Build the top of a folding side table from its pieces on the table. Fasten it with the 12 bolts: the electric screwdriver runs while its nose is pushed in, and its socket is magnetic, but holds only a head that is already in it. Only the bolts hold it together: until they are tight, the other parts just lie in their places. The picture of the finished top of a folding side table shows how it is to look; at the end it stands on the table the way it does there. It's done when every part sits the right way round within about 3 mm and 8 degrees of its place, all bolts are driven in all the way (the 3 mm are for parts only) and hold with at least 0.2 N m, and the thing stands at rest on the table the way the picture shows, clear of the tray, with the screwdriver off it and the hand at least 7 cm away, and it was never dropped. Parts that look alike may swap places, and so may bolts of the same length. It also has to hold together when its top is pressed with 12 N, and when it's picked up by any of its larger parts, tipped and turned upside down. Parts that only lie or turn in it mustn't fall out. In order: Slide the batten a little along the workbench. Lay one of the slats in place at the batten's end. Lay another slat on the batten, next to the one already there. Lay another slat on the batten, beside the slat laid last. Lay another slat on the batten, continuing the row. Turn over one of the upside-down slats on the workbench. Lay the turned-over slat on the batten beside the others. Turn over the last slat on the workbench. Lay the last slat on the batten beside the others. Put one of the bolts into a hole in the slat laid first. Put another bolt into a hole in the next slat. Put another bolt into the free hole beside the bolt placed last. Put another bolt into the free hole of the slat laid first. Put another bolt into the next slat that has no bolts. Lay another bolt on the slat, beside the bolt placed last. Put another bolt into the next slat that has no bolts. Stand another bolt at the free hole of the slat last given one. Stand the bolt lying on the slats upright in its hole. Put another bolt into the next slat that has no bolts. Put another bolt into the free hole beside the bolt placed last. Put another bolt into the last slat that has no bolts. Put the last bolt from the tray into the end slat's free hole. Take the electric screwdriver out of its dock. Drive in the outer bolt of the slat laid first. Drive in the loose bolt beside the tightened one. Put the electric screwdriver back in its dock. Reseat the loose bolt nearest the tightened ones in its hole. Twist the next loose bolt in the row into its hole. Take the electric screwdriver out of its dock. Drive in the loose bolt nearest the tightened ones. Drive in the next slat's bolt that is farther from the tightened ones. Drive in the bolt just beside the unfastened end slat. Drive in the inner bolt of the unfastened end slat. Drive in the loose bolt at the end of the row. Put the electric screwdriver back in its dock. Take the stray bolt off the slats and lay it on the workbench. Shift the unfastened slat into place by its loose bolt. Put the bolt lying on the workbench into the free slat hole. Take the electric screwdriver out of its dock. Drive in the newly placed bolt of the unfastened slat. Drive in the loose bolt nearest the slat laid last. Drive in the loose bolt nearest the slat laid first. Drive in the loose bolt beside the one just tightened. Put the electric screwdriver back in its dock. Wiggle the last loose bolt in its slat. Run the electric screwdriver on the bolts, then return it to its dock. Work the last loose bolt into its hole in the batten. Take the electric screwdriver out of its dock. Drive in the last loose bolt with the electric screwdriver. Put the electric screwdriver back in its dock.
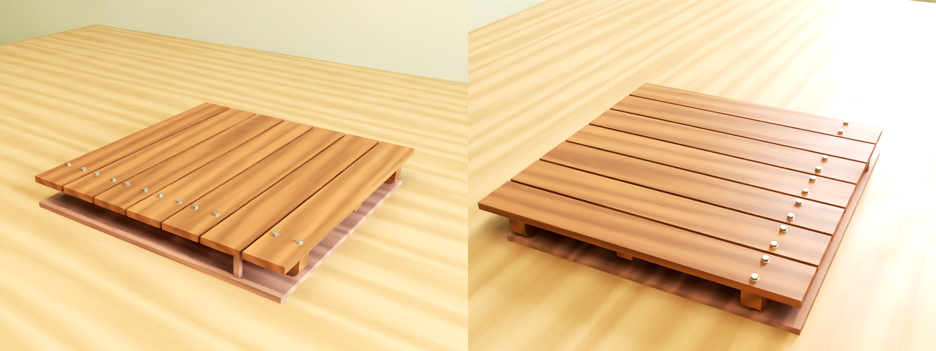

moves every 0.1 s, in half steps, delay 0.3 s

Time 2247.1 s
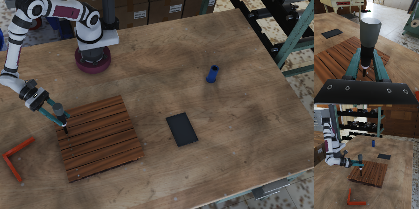C558 R440755386581534453450499413029

hold
R500496500500498498500
R500498500
hold
hold
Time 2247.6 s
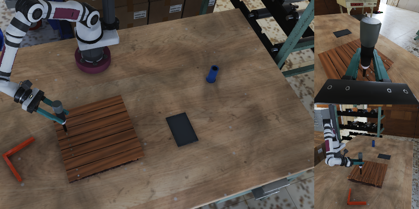C558 R440752387587534464462500407029

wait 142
R500494500
R500488500
R504482497500498500500
R508474497
R521468492500496500500
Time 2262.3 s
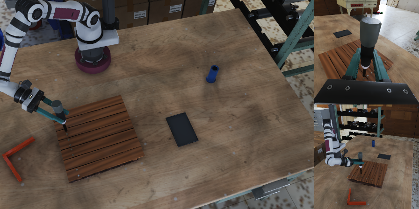C558 R440751387587533464462500407029

R538466487500492500500
R560470483500486498500
R576476482500484498500
R588482482500482498500
R599486484498480500500
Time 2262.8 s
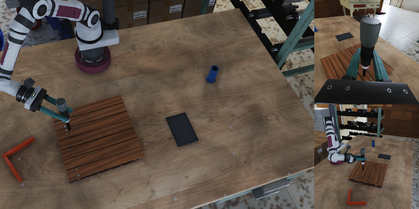C558 R449743384589534471469500405029

R606490489500480500500
R607490495500480498500
R608488501500478498500
R609490505500478498500
R607492509500480498500
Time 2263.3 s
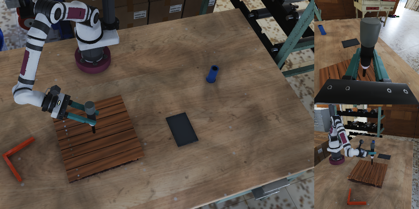C558 R476740381593534488487500401029

R606492515500480498500
R604492522498480500500
R602494526500482500500
R603494532500482498500
R602494536500480498500
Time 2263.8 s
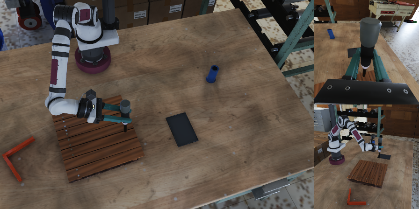C558 R505738385594534507507500400029

R599496543500480500500
R596496546500482500500
R595496552500482498500
R594494556500480498500
R590496559500480498500
